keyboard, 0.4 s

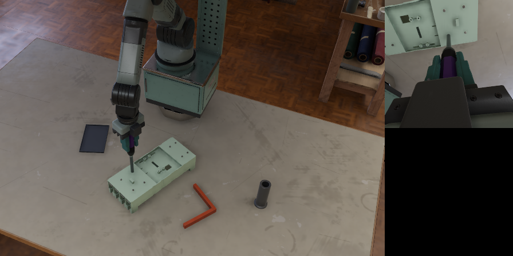R -163 1129 1014, -1 100 0, -70 -1 -71, 27. Camera 1347, 3 72 70, 100 -4 0

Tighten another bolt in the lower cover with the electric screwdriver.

> s1 x27
